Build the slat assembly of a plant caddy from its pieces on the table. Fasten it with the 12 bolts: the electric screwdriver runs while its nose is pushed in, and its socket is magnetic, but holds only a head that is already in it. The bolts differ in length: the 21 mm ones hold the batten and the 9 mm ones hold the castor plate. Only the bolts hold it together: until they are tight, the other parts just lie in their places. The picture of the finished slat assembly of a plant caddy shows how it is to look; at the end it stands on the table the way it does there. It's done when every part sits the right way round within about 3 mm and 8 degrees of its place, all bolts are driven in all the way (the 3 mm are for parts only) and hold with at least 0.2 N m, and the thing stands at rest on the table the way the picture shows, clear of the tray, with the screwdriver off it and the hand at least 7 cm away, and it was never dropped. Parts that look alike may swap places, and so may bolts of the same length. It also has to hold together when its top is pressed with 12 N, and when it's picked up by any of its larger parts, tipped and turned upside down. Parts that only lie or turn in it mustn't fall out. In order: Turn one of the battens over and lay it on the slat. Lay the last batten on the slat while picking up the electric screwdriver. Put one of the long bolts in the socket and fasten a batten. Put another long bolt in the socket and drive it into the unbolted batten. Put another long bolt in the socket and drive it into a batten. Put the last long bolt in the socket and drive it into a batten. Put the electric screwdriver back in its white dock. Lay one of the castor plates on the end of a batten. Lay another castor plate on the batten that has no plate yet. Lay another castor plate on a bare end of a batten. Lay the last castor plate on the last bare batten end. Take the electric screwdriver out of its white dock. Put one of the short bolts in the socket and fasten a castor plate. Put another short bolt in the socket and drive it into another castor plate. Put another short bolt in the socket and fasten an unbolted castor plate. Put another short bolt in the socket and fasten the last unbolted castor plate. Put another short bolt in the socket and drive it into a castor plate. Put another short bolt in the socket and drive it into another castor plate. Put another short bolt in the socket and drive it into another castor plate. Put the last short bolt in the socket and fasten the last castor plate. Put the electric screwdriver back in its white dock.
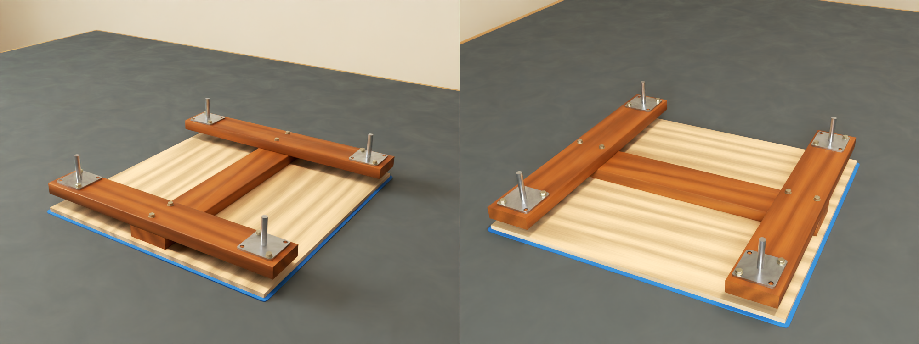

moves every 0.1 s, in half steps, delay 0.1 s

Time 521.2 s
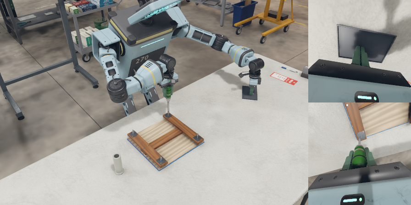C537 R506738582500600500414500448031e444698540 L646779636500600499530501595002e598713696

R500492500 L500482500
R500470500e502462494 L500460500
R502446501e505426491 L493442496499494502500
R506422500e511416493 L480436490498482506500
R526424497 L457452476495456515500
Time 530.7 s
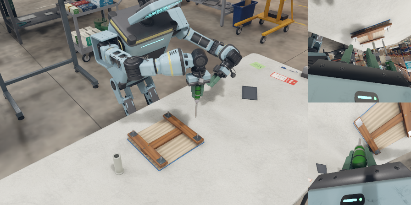C537 R542715543500600500404500472031e466671549 L569733600435566462513461409040e593723693

R504526411500468500500 L570456559498544439500
R503532421498472499500 L570456559502546440509e529430502
R501548448498480499500 L570456559506550441500e528414511
R500560473498490499500 L570454559509552444508e526402516
R503556490498496499500 L568454557513552450500e519406519
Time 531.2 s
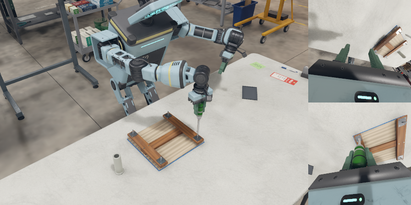C537 R543724524500600501413500450031e472676552 L586723615467593481458468415058e601704696

R502544499 L563458553515548457504e512420516
R502518501 L552464543514538467500e506436514
L535478530511526478500e503458511
L515490513
L503498503
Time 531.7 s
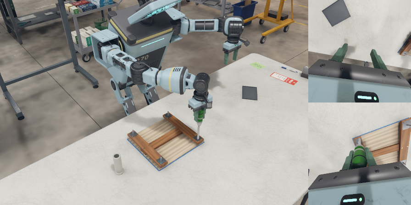C537 R543733522500600500414500449031e472680552 L602713628500600500421500439070e604684701

L500500500500500500500
hold
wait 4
R499500502
R498504501
R496508501
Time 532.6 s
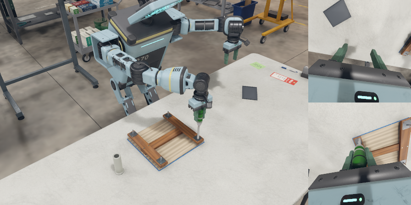C537 R543733523500600500414500449031e472680552 L602713628500600500421500439070e604684701

R498508501
R499506502
R499506502
R500506500
hold
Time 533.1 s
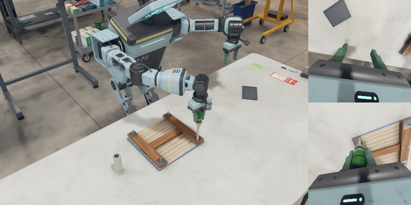C537 R543736523500600500414500449031e471682552 L602713628500600500421500439070e604684701

R500500500
hold
R500500500
hold
hold
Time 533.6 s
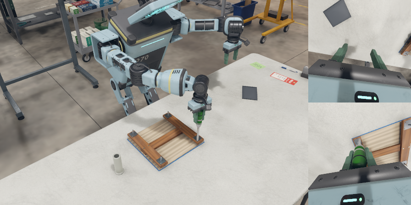C537 R543736523500600500414500449031e471682552 L602713628500600500421500439070e604684701

hold
R500502500
R500508500
R500512500
R500514500
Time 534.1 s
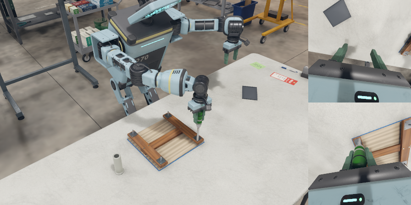C537 R543737523500600500414500449031e471682552 L602712628500600500421500439070e604684701

hold
R500510500
hold
hold
hold
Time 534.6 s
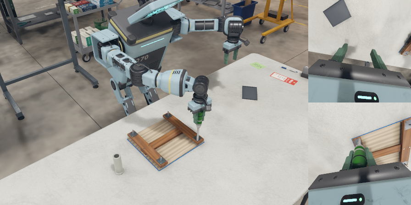C537 R543737523500600500414500449031e471683552 L602713628500600500421500439070e604684701

hold
hold
hold
R500510500
hold
